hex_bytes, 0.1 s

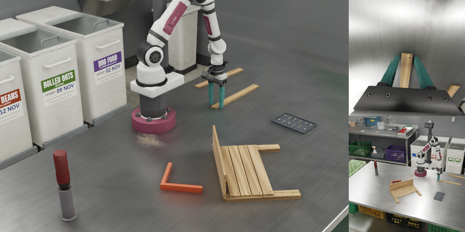R 146 934 1936, 0 100 0, -72 0 70, 42. Camera 952, -1 45 89, 100 3 0

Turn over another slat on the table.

80080281580080080081F
